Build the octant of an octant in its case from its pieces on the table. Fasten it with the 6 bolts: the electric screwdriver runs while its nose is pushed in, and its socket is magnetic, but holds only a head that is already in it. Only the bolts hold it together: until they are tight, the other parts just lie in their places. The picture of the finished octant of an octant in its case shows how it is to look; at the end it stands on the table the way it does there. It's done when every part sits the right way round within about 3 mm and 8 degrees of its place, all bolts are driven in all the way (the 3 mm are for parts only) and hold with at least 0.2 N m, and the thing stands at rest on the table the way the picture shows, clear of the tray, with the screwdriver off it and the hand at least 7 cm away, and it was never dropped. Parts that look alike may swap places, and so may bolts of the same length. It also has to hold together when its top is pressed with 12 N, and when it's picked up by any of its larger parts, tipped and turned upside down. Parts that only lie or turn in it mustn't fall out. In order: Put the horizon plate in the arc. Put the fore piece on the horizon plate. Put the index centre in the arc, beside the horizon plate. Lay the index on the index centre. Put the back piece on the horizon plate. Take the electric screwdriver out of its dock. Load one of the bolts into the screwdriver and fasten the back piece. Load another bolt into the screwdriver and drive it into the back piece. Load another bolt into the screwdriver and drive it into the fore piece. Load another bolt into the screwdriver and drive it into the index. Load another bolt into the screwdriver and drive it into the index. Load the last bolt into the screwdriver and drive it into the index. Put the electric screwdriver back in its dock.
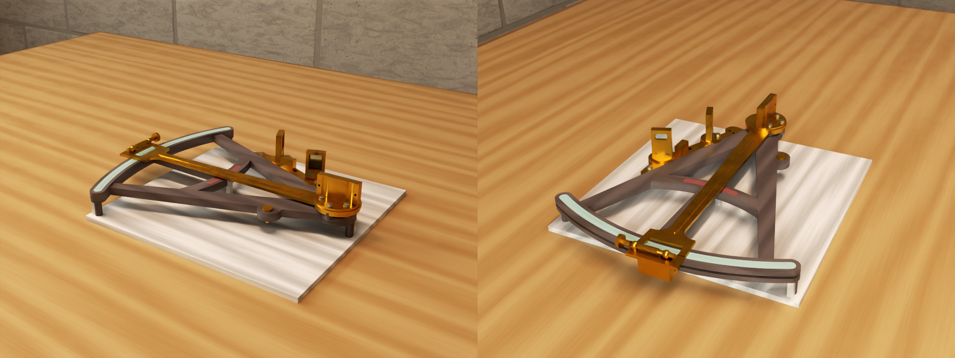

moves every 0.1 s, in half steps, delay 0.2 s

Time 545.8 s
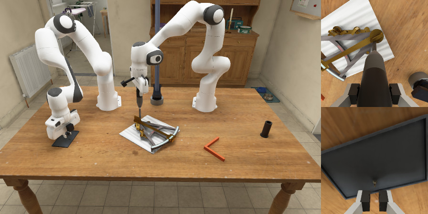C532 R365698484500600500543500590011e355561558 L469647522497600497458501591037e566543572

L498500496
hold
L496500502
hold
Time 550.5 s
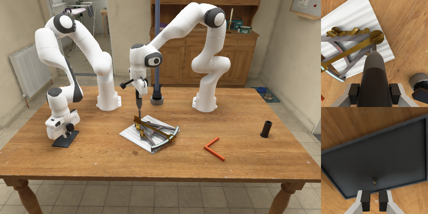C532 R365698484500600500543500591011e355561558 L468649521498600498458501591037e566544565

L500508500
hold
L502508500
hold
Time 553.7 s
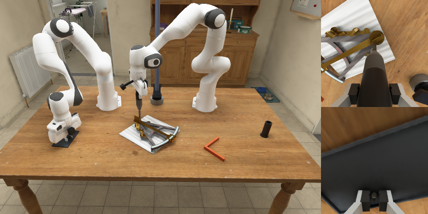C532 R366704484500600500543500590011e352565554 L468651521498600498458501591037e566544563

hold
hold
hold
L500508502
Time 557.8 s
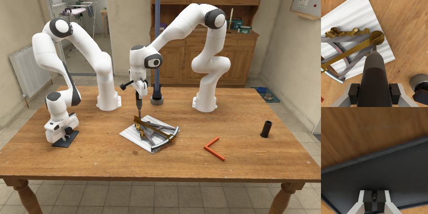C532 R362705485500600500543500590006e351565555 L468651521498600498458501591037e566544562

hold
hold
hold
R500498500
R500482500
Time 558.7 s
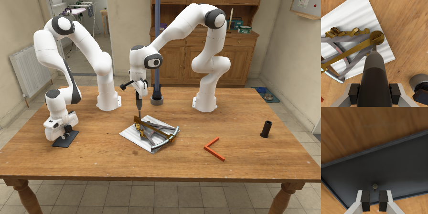C532 R362700485500600500543500590011e353563557 L468651521498600498458501591037e566544562

hold
hold
hold
hold
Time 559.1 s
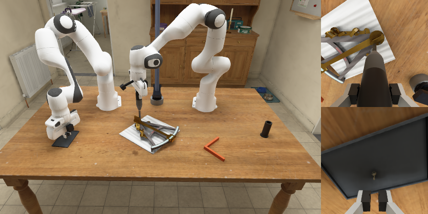C532 R365698484500600500543500590008e355561558 L468651521498600498458501591037e566544562

hold
hold
hold
hold
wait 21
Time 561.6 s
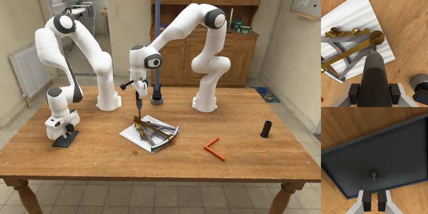C532 R365698484500600500543500590008e355561558 L468651521498600498458501591037e566544562

hold
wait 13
R500512498
R500528496
R502530498
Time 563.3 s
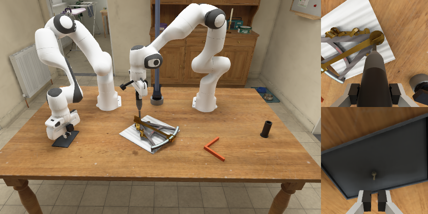C532 R365698484500600500543500590008e355561558 L468651521498600498458501591037e566544562

R500522500
R500512500
R498508502500502500500
R500506500
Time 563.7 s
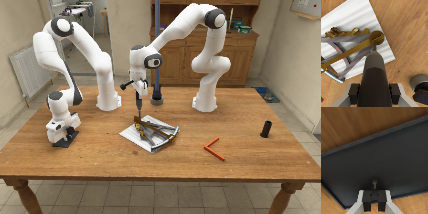C532 R365703483500600500543500590008e352565554 L468651521498600498458501591037e566544562

R500506500
hold
hold
hold
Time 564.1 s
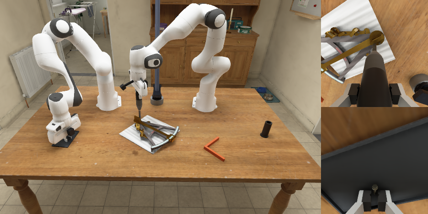C532 R365705483500600500544500590008e352566553 L468651521498600498458501591037e566544562

hold
hold
hold
R500502500500500500492
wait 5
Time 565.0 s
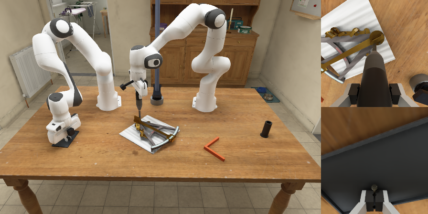C532 R365705483500600500544500590002e351566553 L468651521498600498458501591037e566544562

hold
hold
hold
hold
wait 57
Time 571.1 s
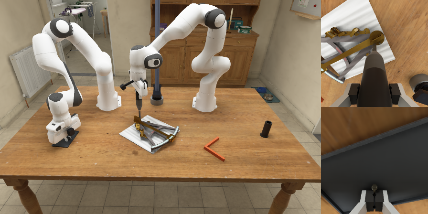C532 R365705483500600500544500590002e352566553 L468651521498600498458501591037e566544562

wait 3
R500492500
R500472500
R506450498506506500500
R522438499518520501500e539460520
R540446500530530501500
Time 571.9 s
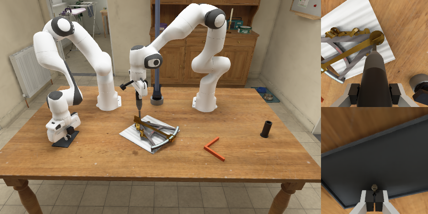C532 R365701483500600500544500590002e353564555 L468651521498600498458501591037e566544562

R552464501538538500500
R558478499542542500500
R558484499544544502500
R556484499544542502500
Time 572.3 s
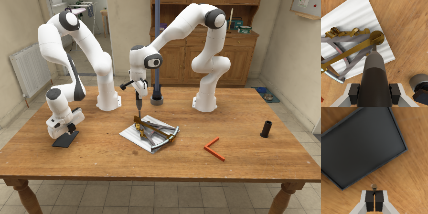C532 R374691483503598522564482574002e360558556 L468651521498600498458501591037e566544562

R556484499544542500500
R556484499542542500500
R558486497542544502500e488538453
R558486495544544502500 L502504502
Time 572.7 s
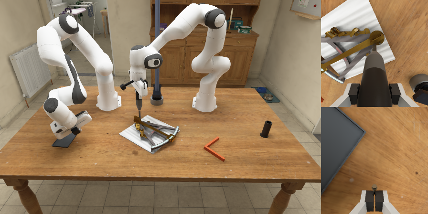C532 R386687483513587548583464542002e361561547 L468651521498600498458501591037e566544562

R558486497544542500500 L502496502
R556484497542542500500 L502488502
R556484495542544500500 L502482500
R558482493542544500500 L500464498
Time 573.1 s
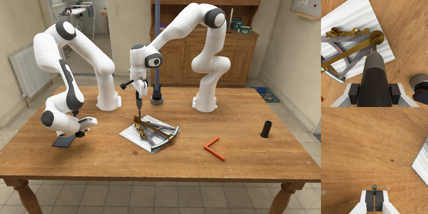C532 R398684482531569565591459501002e360569538 L468650521498600498458501591037e566544564

R558484495542542500500 L496436496500498498500
R560486493542542500500e487532481 L483426485500492498500
R558486493542544500500 L462432458500482500500
R558486493542544500500 L445446435502474500500
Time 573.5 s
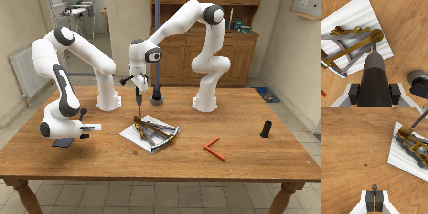C532 R411680481552549570585466461002e359575531 L468641521498600498458501591037e566543572

R556486493540544500500 L436454425502470500500
R556488495538544500500 L432460423502470500500
R552490495536542500500 L430462420500470500500
R542492496530534499500 L432460419500470502500
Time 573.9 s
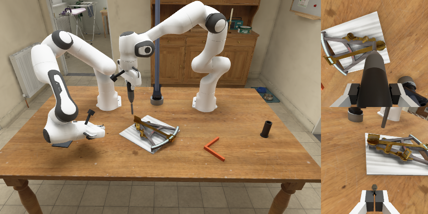C532 R423677479573529562568484428002e357579529 L456630508499600498441501581037e566547554

R528494497520522499500 L430458422500470502500
R516496497510514500500 L430458422500470502500
R506500498504506500500 L430464422500472500500
L441482431500476500500
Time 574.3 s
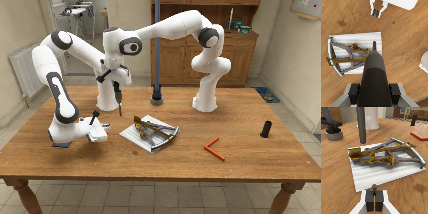C532 R431676479585518550551499414002e356580530 L442622491500600499424500565037e555558537

L460516456498484500500
L479530479498492502500
L490518496
R500500500 L498500498
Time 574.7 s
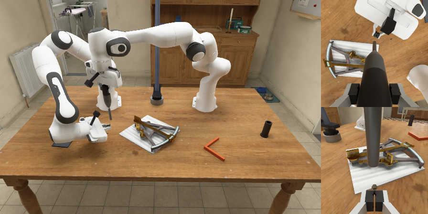C532 R432676478585517549550500413002e356579530 L432622479501600500415501552037e540574531

hold
hold
hold
hold
L500496500
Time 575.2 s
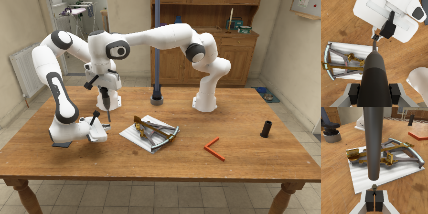C532 R431676478585518549550500413002e356579530 L431623478500600499415500552037e539575531

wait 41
L500498500
L500502498
L498508494502500500500
L498512494
L500512498
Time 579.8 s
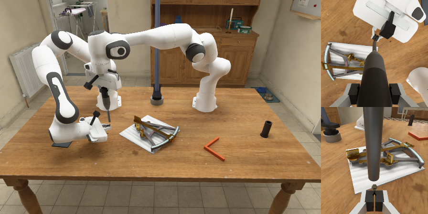C532 R431676478585518549550500413002e356579530 L431624478500600499415500552037e539575531

R500498500 L500508502
L500506500
L500504500
L500506500
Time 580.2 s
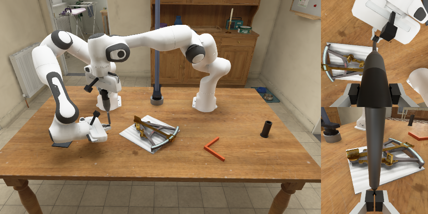C532 R431676478585518549550500413002e356579530 L431626478500600500415500552037e539576530

hold
hold
hold
hold
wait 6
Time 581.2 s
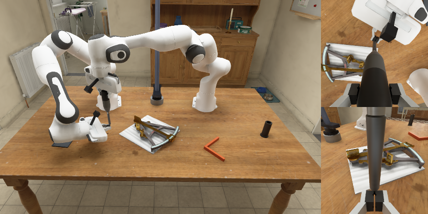C532 R431676478585518549550500413002e356579530 L431627478500600500415500552037e539576530

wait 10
L498500500500508500500
L498502500500520500500
L496502500500536500500
L498502500500550502500
L498502500500556502500
L498500500500558502500
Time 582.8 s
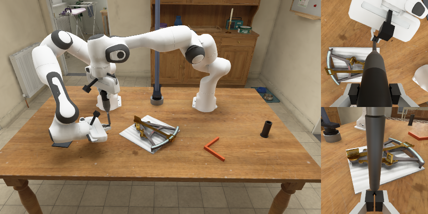C532 R431676478585518549550500413002e356579530 L431627478500600500423500564037e539577529

L496500502500560500500
L498502502500560502500
L498502502500560502500e507506488
R500498500 L498500500500560502500
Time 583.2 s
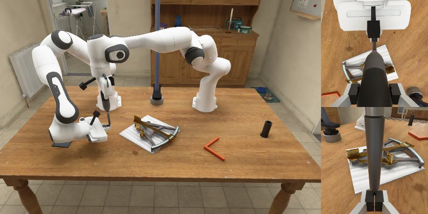C532 R431676478585518549550500413002e356579530 L430627478500600500458500591037e539578528

L500502500500560502500
L500500500500560502500
L500500502500554500500
L498500502500546500500
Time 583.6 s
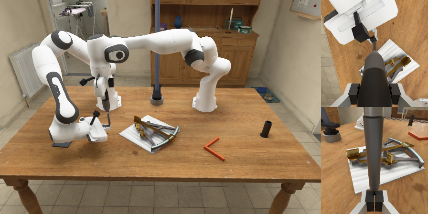C532 R431676478585518549550500413001e356579530 L430627478500600500502500600037e540579527

L500500502500522502500
L500500500500492502500
L500498498500480502500
L498498500500486500500
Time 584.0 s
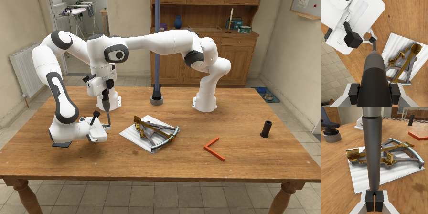C532 R431676478585518549550500413002e356579530 L430627479500600500533500594037e540579526

L498498500500494500500
hold
hold
hold
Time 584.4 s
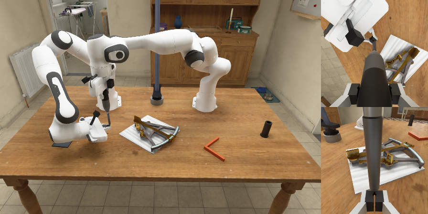C532 R431676478585518549550500413002e356579530 L430627478501600500524500597037e539579527

hold
hold
hold
hold
hold
hold
L500498500
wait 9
L500498500500492502500
L500500498500480502500
L500500498500466500500
L500500498500454500500
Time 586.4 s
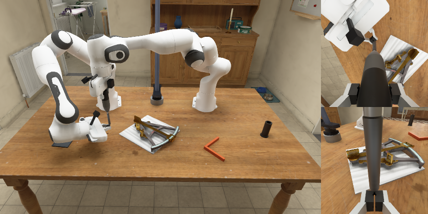C532 R431676478585518549550500413002e356579530 L430627478500600500519500598037e540579527

L500500498500446500500
L500500498500442500500e500500500
L498500500498440500500
L500498498500440500500
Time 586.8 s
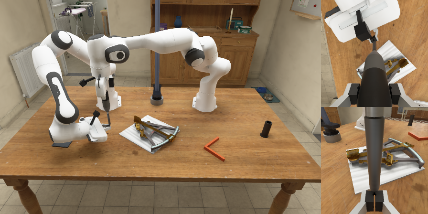C532 R431676478585517549550500413002e356579530 L430627478500600501484499599037e539578527

L500498498500440502500
L500496498500440502500
L500496500498442500500
L500496500500442500500
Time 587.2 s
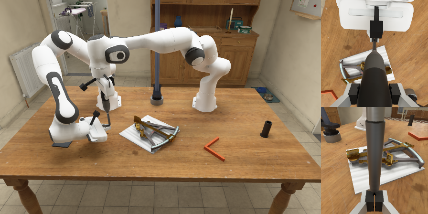C532 R431675478585517549550500413001e356579530 L430628478500600501442499581037e539578528

L502496500500444500500
L502496500500448502500
hold
L500496500500504500500
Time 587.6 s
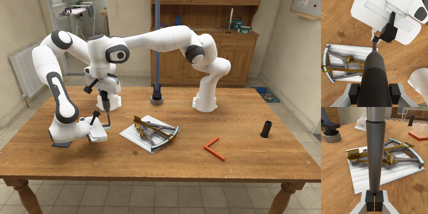C532 R431676478585517549550500413001e356579530 L431628477500600500413500550037e539576530

L498496500500518500500
L498496500500516500500
L500494500
L500494500500504500500
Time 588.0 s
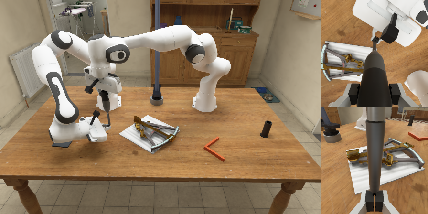C532 R431675478585517549550500413002e356579530 L431628478500600500413500550037e539576530

hold
hold
hold
hold
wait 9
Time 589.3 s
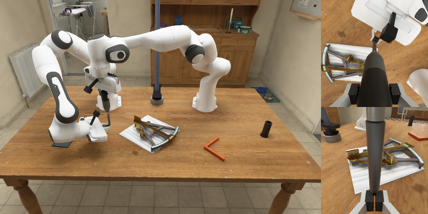C532 R431675478585517549550500413002e356579530 L431627478500600500415500552037e539576530

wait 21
L500496500500510502500
L500498500500526502500
hold
L500498500500494500500
L500498500500482500500
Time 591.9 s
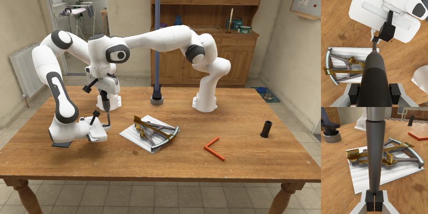C532 R431675478585517549550500413001e356579530 L431628478499600500421500562037e539576530

L500498500500488500500
R500502500500500500521
Re494504502
hold
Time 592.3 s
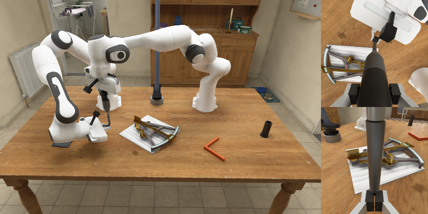C532 R431676478585517549550500413001e356579530 L431628478500600500416500555037e539576530

hold
hold
hold
hold
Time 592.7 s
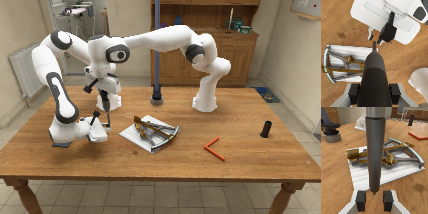C532 R431676478585517549550500413022e356580530 L431628478499600500416500555037e539576530

hold
R490496496
R473490487
R451480476496500506500 L508496510500504500500
R433470471491500518500 L519492527500508500500e532470502
R429456477483500529500 L534492550498516502500
R434446489476500541500 L547504570498522502500
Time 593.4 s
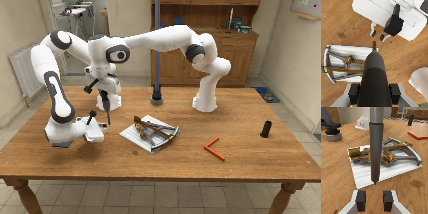C532 R426674476585519549550500413022e356579531 L431628478500600500417500556037e540575530

R444438495472500547500 L556512583498526500500
R448436497472500551500 L562516585500528500500
R448436499474500551500 L560514583500528500500
R446438499474498551500 L560516583498528500500
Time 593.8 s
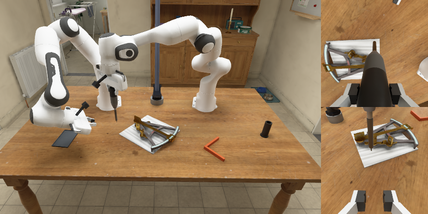C532 R412663473576548543549500413022e366561542 L440629491499600498426500567037e552562535

R446442497474498547500 L558516587498528500500e546448574
R452446496476498543500 L560514589498528500500
R462458496480500535500 L558518585498526500500
R474472499487500525500 L550524579498522498500
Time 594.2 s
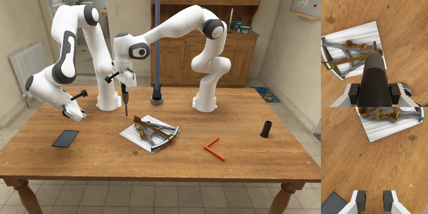C532 R401650472553579530549500413022e391545557 L452633509497600497442501581037e563550548

R486484499493500514500 L539532556498516498500
L523538531498510498500
R500500498 L510538510500504500500
L502536502
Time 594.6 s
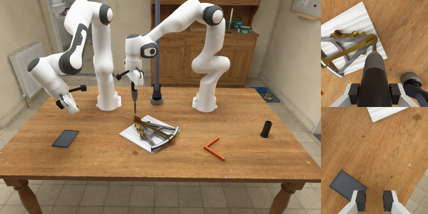C532 R395643472537590521549500413022e406542564 L463638525496600497456501590037e565543574

R500500500 L498524500
hold
hold
hold
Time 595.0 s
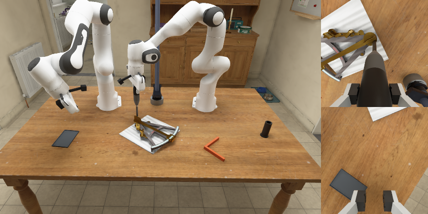C532 R395643472537591521550500413022e406542564 L464646526497600497457502590037e566543567

hold
hold
hold
hold
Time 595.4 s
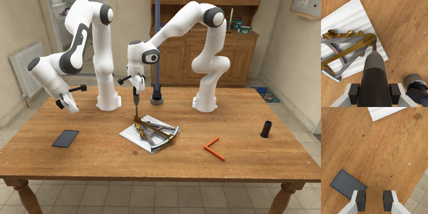C532 R395643472537591521549500413022e406542564 L464646526496600497458501591037e566543566

hold
hold
hold
hold
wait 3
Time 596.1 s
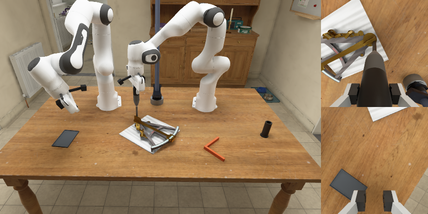C532 R395643472537591521549500413022e406542564 L464646526496600497458501591037e566543566

hold
hold
hold
hold
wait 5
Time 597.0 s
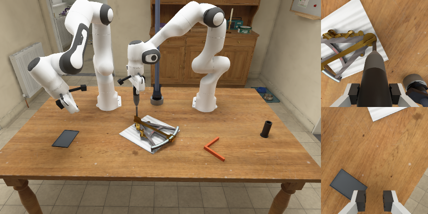C532 R395643472537591521549500413022e406542564 L464646526496600497458501591037e566543566

hold
hold
hold
hold
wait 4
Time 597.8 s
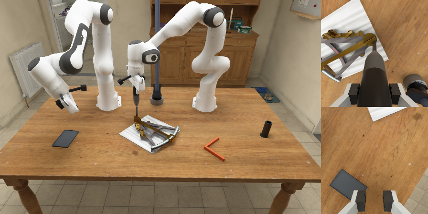C532 R395643472537591521549500413022e406542564 L464646526496600497458501591037e566543566

hold
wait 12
L498500500
hold
hold
